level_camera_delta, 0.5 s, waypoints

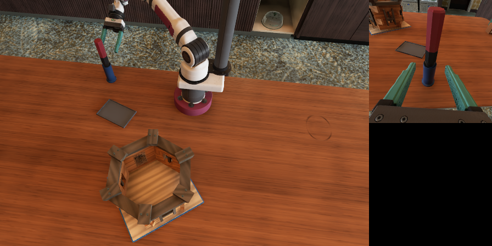R -336 796 890, -19 42 -89, -98 0 21, 62. Camera 936, 0 85 53, 100 0 0

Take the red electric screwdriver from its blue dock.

R496507483500500500500
